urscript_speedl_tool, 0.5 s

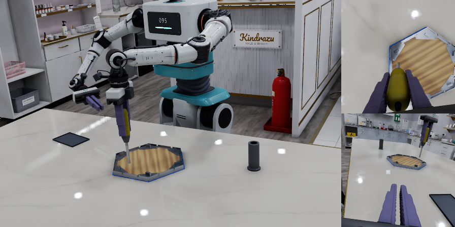R -386 630 1921, 56 23 -79, -81 0 -58, 8. L -202 549 1396, 0 100 1, 29 -1 96, 34. Base. Camera 721, -2 34 94, 100 7 0

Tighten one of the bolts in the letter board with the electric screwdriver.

speedl(in_tool([0.000, 0.000, 0.000, 0.00, 0.00, 0.00]), a=5) # right
rq_move(237) # right
speedl(in_tool([0.016, -0.037, 0.033, 0.00, 0.00, -0.07]), a=5) # left
rq_move(207) # left
set_base([0.000, 0.000, 0.000])
